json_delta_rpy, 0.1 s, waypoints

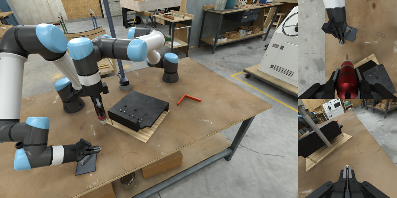R 577 -320 80, -14 82 -55, 94 -6 -33, 2. L 540 -238 289, -1 -3 -100, -100 -7 1, 37. Camera 1076 -218 724, -72 29 -63, 41 91 -5

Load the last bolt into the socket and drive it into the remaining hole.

{"right": {"position": {"x": -0.9, "y": 6.4, "z": 2.0}, "rotation": {"roll": 8.8, "pitch": -4.8, "yaw": 9.5}, "grip": 0.02}, "left": {"position": {"x": -0.2, "y": 0.4, "z": 1.2}, "rotation": {"roll": 0.0, "pitch": -0.3, "yaw": 0.1}, "grip": 0.32}}
